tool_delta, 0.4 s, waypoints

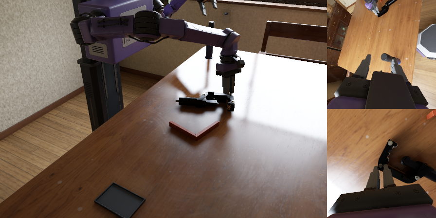R 267 549 1022, 9 98 -16, -87 -1 -50, 15. L 246 338 1558, 17 66 -73, -73 58 36, 59. Camera 600, -1 53 85, 100 1 0

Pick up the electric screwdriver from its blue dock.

R500500500500500500500 L463539503513518435500
